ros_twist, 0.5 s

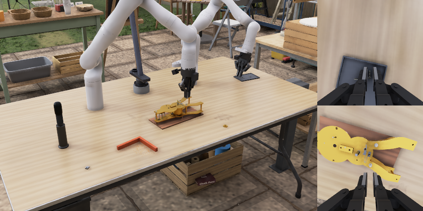R 436 33 142, 0 0 -100, -32 95 0, 11. L 160 668 37, 3 -32 -95, -99 -10 1, 10. Camera 1775 -952 876, -77 47 -44, 52 85 -1

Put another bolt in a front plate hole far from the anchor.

right_twist: {linear: {x: -0.001, y: 0.001, z: 0.002}, angular: {x: 0.00, y: 0.00, z: 0.00}}
right_gripper: {position: 0.011}
left_twist: {linear: {x: 0.000, y: -0.006, z: -0.016}, angular: {x: 0.00, y: 0.00, z: 0.01}}
left_gripper: {position: 0.010}
